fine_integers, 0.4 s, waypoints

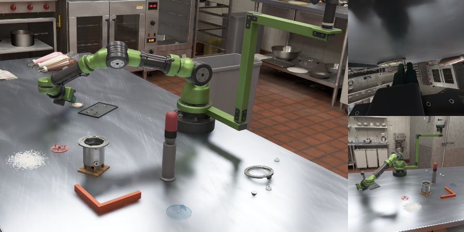R 312 -412 29, -68 -53 -51, 61 -79 0, 6. Camera 1037 1230 657, -57 -74 -36, -81 59 6
31160,-41208,2869,23520,8002,-13288,612

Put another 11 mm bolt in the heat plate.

31404,-41029,2756,22517,7680,-14562,10
